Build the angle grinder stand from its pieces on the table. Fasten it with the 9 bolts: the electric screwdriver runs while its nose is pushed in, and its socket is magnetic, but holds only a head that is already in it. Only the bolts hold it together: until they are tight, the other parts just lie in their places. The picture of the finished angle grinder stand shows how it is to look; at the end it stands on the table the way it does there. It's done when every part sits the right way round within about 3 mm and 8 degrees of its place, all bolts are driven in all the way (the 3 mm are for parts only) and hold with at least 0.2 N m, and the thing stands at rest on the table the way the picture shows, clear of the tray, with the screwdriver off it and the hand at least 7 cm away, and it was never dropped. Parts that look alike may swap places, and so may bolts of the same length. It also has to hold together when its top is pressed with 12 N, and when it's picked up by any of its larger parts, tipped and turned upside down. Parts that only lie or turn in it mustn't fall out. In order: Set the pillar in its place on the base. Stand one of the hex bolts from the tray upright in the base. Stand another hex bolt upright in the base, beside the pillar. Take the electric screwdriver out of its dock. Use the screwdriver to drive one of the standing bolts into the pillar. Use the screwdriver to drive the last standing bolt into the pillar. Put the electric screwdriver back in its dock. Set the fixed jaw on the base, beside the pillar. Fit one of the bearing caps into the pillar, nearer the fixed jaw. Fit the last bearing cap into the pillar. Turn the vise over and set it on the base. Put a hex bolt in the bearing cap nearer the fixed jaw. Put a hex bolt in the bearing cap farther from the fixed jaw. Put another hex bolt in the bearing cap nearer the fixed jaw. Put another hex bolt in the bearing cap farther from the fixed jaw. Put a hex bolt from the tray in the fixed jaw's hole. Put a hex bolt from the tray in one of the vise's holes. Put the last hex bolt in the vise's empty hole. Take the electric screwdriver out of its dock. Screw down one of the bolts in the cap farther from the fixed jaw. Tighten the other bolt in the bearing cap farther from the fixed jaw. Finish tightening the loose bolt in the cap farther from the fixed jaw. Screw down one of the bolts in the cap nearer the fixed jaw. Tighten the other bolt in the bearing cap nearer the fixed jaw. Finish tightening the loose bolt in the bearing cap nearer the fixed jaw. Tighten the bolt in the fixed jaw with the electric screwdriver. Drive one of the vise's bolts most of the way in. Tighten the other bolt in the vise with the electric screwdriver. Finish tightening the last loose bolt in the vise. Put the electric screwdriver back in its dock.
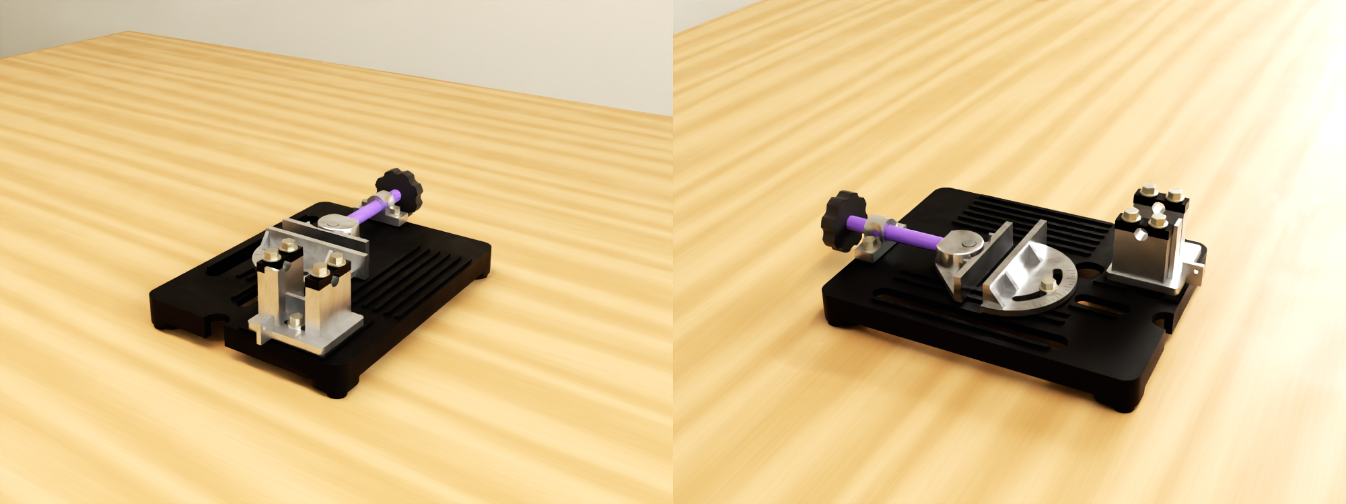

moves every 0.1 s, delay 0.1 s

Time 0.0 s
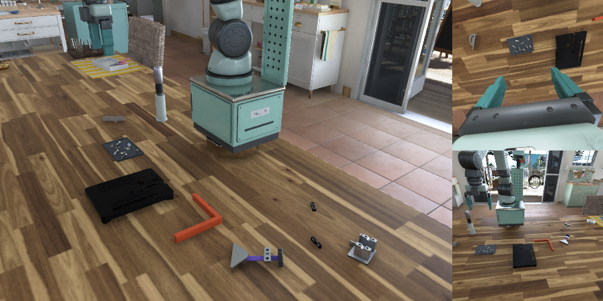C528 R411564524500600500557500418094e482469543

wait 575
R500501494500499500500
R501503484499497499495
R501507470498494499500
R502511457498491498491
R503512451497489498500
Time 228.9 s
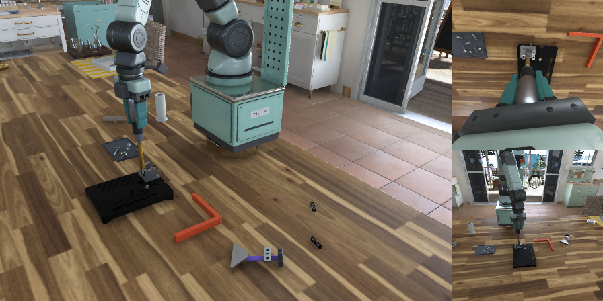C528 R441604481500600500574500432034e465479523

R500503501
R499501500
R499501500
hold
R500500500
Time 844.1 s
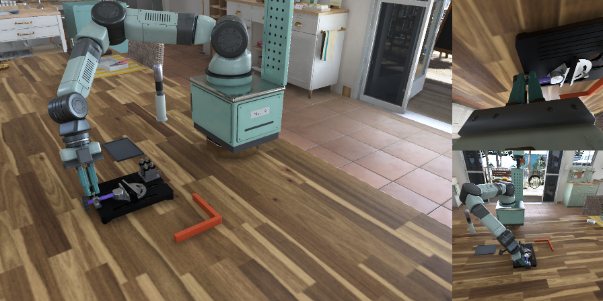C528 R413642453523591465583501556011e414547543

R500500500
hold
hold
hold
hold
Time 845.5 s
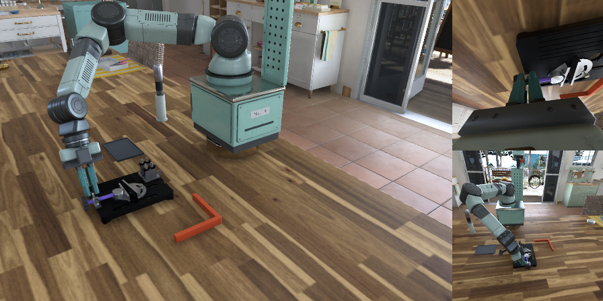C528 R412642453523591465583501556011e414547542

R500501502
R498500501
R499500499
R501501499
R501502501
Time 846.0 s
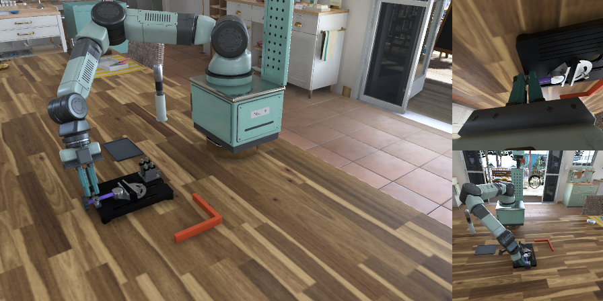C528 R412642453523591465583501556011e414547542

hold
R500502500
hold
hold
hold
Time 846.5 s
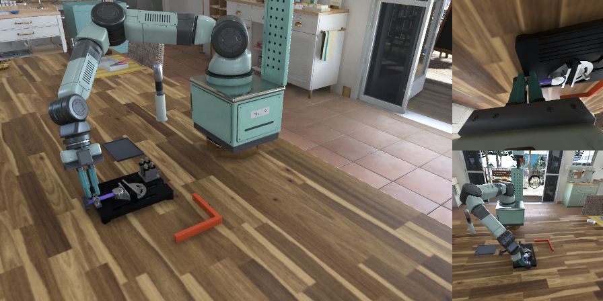C528 R413643453523591465583501556011e414548542

hold
hold
Re505479485
hold
hold
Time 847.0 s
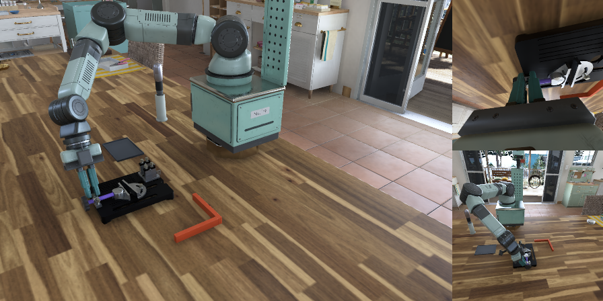C528 R413643453523591465583501556011e414545540

hold
hold
R502500499
hold
R502501500
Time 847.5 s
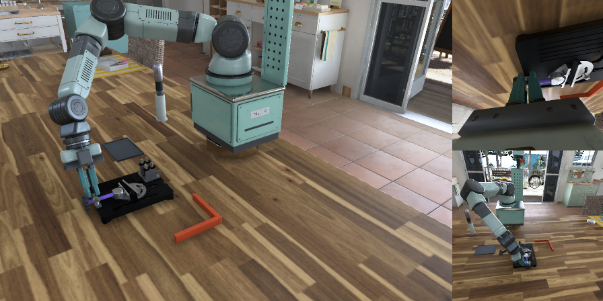C528 R413643453523591465583501556011e415542538

R501503500
R501503500
R501502500
R500501500
hold
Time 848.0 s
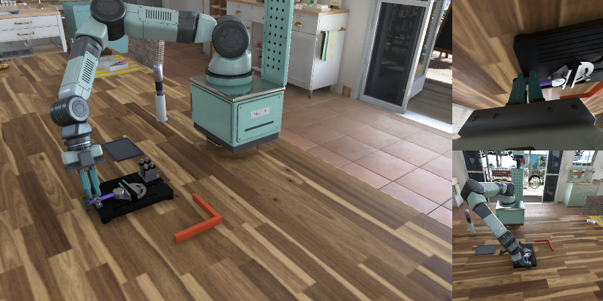C528 R413644453523591465583501556011e415543538

hold
hold
hold
hold
R500500500500500500514
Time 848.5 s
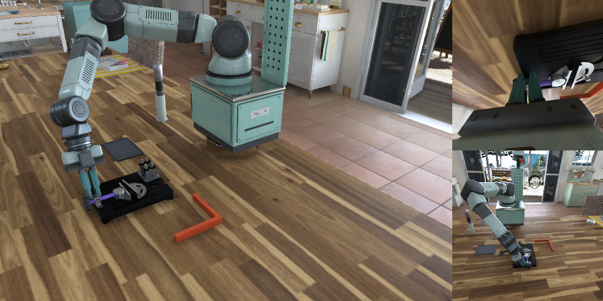C528 R413644453523591465583501556011e415543538

R500500500500500500505
hold
hold
hold
hold
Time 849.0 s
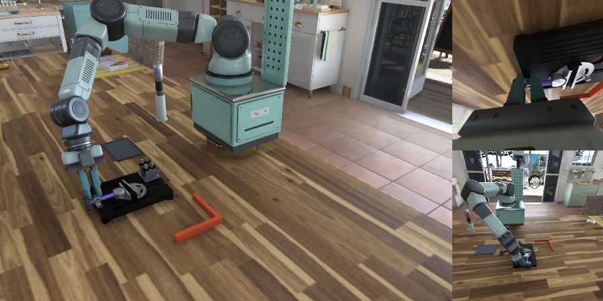C528 R413644453523591465583501556016e415543538

hold
hold
hold
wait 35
R500496500
R500488499
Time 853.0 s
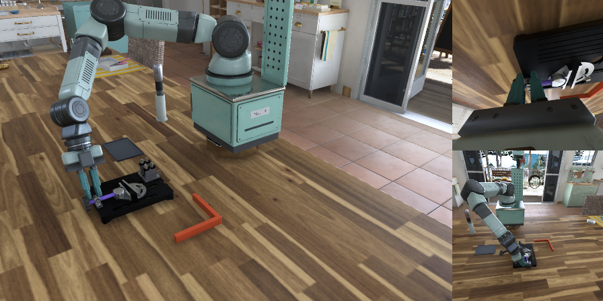C528 R413644453523591465583501556016e415543538

R500480500
R499475504501501500500
R496476512502504499504
R492485523504508498500
R488492534506513498507
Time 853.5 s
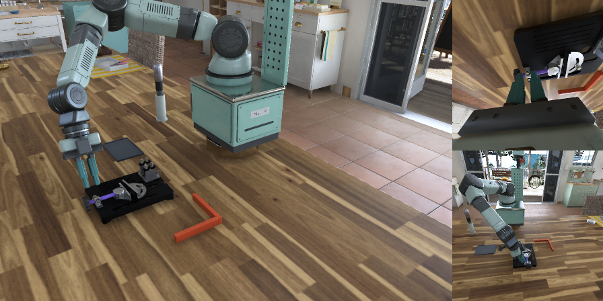C528 R413635455522591465584500554018e416535541

R484494543508517498500
R482493549510519498505
R482493553510519497500
R483493555510520497505e508480525
R485495555510521497500
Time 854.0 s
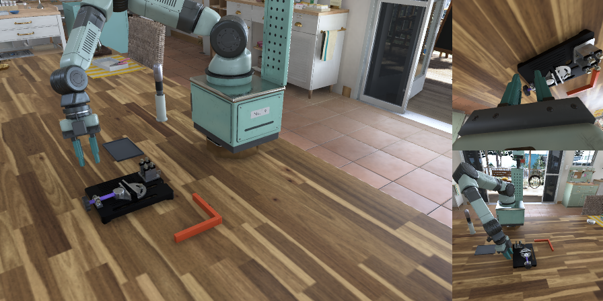C528 R405631478517595473596490526030e420523551

R486495555510521497505
R489493555509521497500
R492491555508522498505
R496490556508524498500
R499489553508523498505
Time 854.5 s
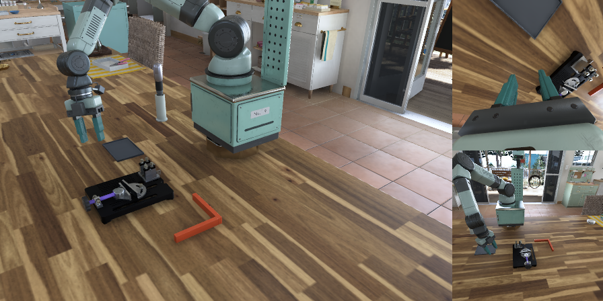C528 R399627510513598483597484481045e428509565

R500487553508523498500
R502485555508524498503
R505484554507525498500e522478517
R508482555507526498500
R511482554506527499500
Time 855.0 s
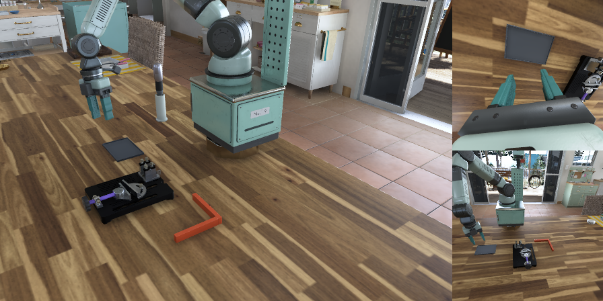C528 R401619538511599491578486439053e440497573

R513482554506528499500
R515481553506528500500
R516480550505528500504
R516480547504528500500
R518480546504528500500
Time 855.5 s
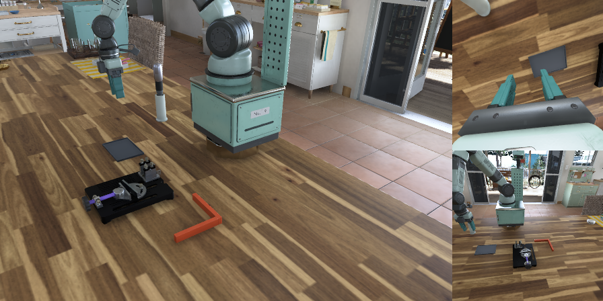C528 R408610563508600495543492410053e452487577

R520481542504528500497
R521482537504528501500e528485501
R523482535503529501500
R525482532502528502500
R527483532502528502500
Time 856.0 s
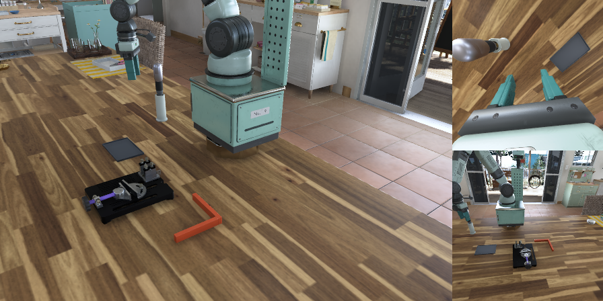C528 R420599586505600498487498401054e470477577

R527483531502528502500
R528483530502527502500
R525486525501524502500
R518491519501518501500
R510496511501510500500
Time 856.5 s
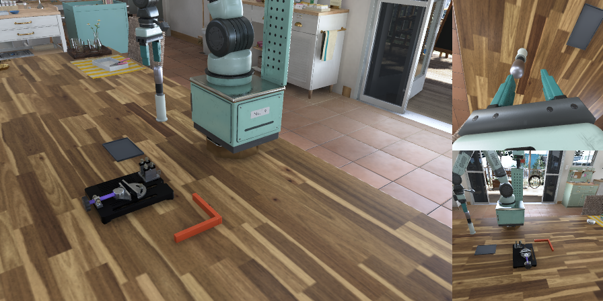C528 R434591600500600499443499418054e482471573

R505499505
R502500502500501500500
R500500500
hold
hold
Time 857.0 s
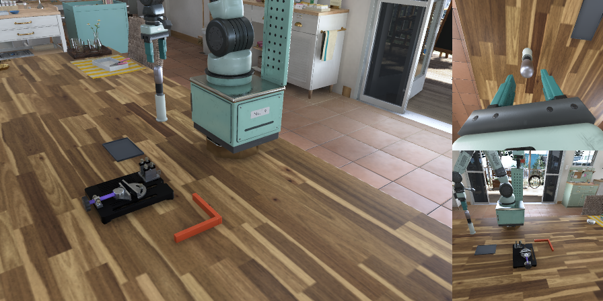C528 R436591602500600500439500421054e483471573

hold
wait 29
R500505501
R500513501
R500521501
R500528501
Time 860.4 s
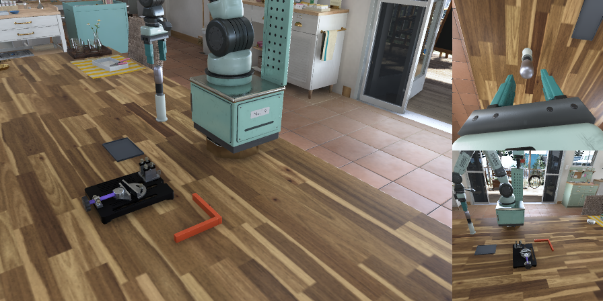C528 R436594602500600500439500421054e480473576

R500532501
R501533501
R501528501
R500524500
R500519500
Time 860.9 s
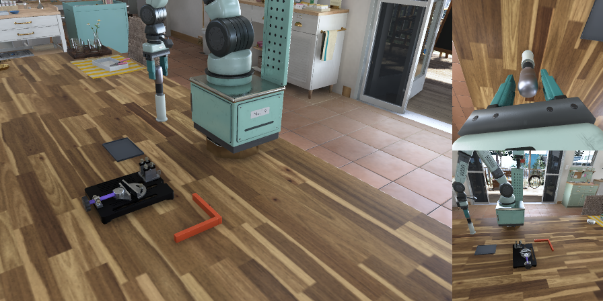C528 R436610603500600500439500421054e470480584

R500516500
R500512500
R500509500
hold
hold
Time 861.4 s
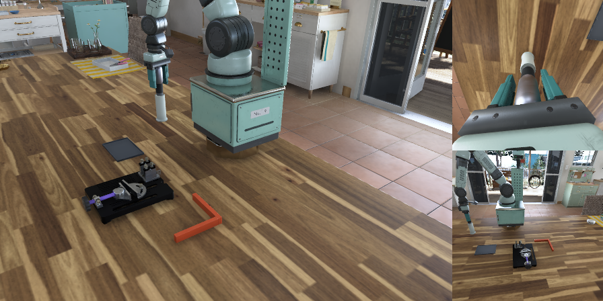C528 R436617603500600500439500421054e465483587

R500500500
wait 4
R500500500500500500460
R500500500500500500460
R500500500500500500460
R500500500500500500460
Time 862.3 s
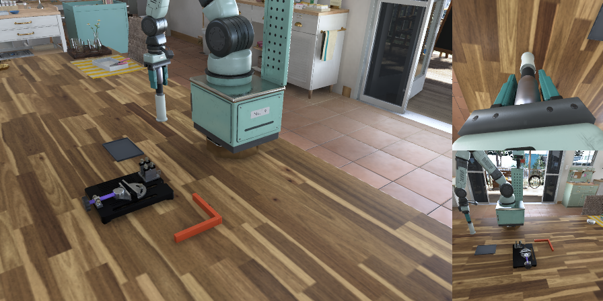C528 R436617603500600500439500421039e465483587

R500500500500500500465
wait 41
R500499500
R500492500
R500483500
R500472500e522485490
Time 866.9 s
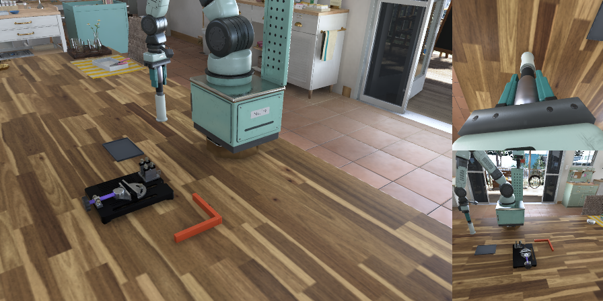C528 R436615603500600500439500421035e466483586

R500463501
R500458501
R501458499
R501458499
R500461501
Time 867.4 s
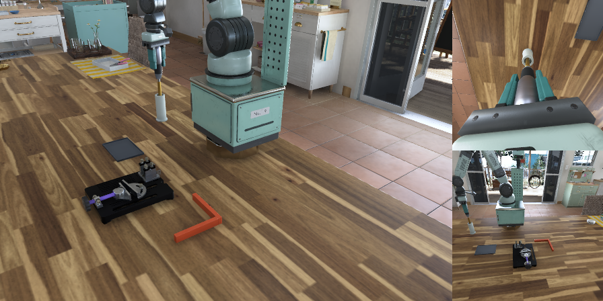C528 R437593603500600500439500421035e482472575

R495468498500498500500
R490477493500496500500
R479488484500492500500
R468497477500488500500
R462503467500485500500
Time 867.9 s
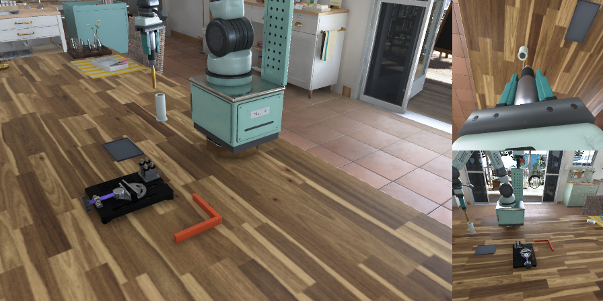C528 R430583598500600500446500416035e485470569

R461505460500484500500
R466505454500483501500e480506500
R473505452500483501500
R480504449500483500500
R483504447500484500500
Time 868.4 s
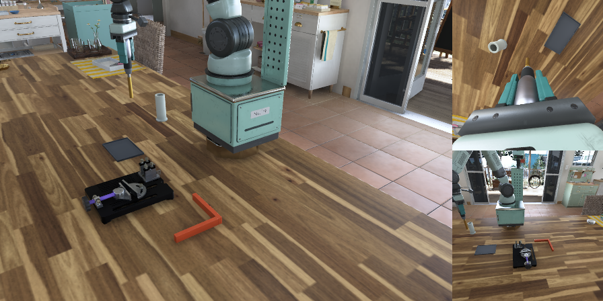C528 R413586576500600500473500404035e475473569

R486504445500483500500
R490505445500483500500
R495503443500483500500
R499501442499483500500
R504500444499483500500
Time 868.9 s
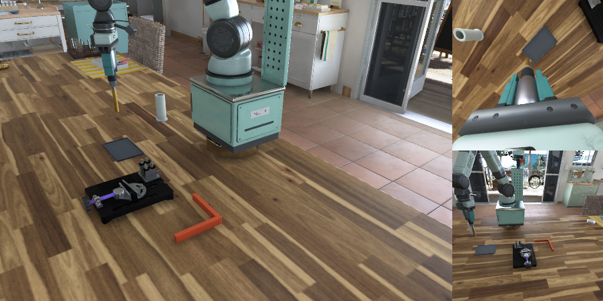C528 R407588545500600501506501400035e466475561

R509500445500483500500e494501486
R514500447500484500500
R517500445500484500500
R520501446500483500500
R524502447500483500500
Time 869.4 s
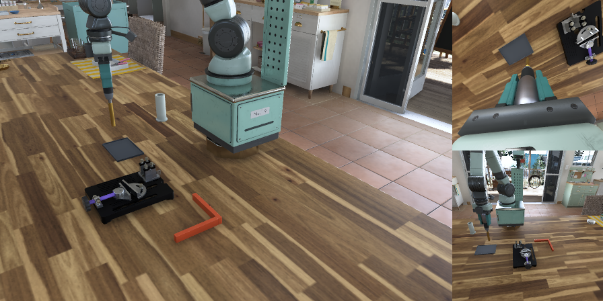C528 R413589518500600501533501406035e463475554

R527503451499483500500
R530504452499483500500
R532505455500484500500e496504482
R535505458500484500500
R533504463500485499500
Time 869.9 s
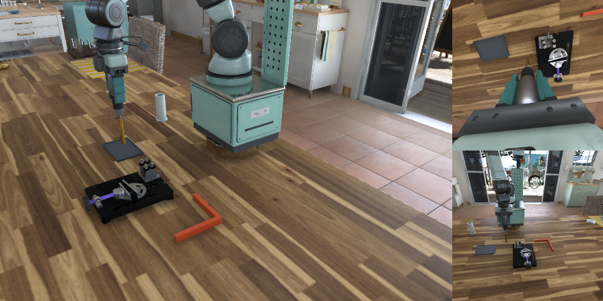C528 R429591491499600501562501422035e461477541

R526504472500488499500
R515506483500493500500
R507508492
R503506498
hold
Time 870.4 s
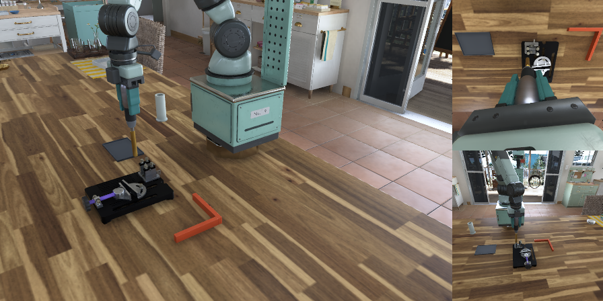C528 R437595482500600501571501429035e460478536

R500499500
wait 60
R501499500
R508500500502499502500
R514502501504499504500
R514504501504499504500
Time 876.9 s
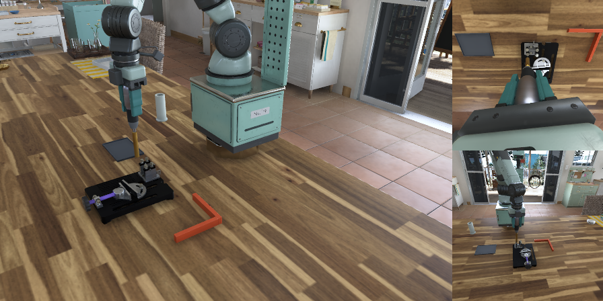C528 R440595482497600503571505430035e462478533

R509505501503500502500
R505503500
hold
hold
hold
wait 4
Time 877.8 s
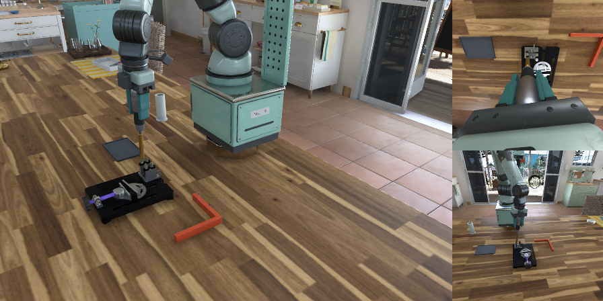C528 R442597482495600506571508430035e463478531

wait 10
R499501500
R498503501
R498505501
R500504500
R501503500
R501504500
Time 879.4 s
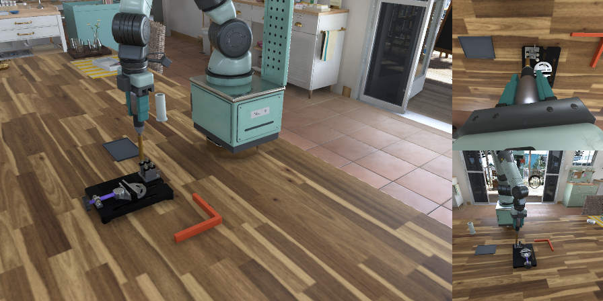C528 R442599483495600506571508430035e462479530

R501505500500500500500
hold
hold
hold
R499500501
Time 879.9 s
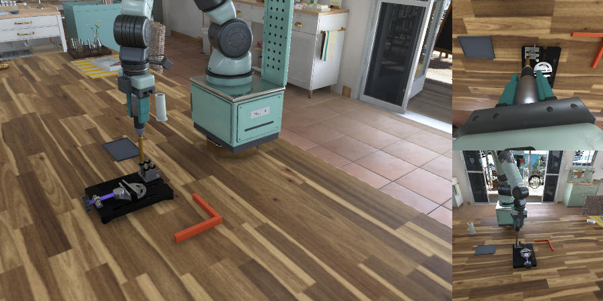C528 R442600482495600506571508430035e462479529

R498499502498501498500
R497499503497501497500
R497499504497501497500
R497499503498500497500
R497499503498500497500
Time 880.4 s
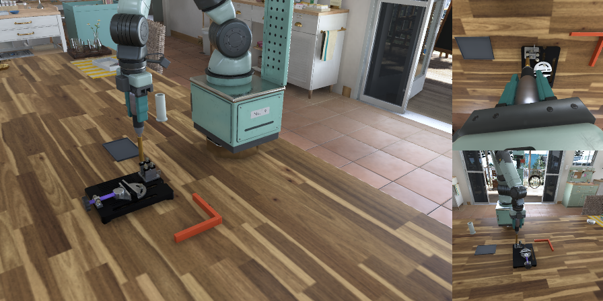C528 R441599484498600503571504429035e460479532

R497499502498500498500
hold
R500499500
hold
hold
